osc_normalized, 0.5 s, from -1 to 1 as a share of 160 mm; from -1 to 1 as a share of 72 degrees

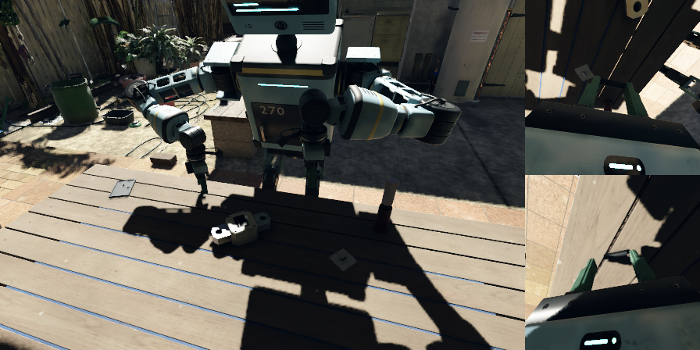R 310 -285 41, 0 1 -100, 75 66 1, 60. L 438 146 233, -5 1 -100, -97 -24 4, 43. Base. Camera 1108 221 690, -79 -26 -55, -28 96 -4

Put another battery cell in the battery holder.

[0.000, 0.000, 0.000, 0.000, 0.000, 0.000, -0.09, 0.130, -0.678, -0.070, -0.010, 0.002, 0.254, 0.39, 0.000, 0.000, 0.000]
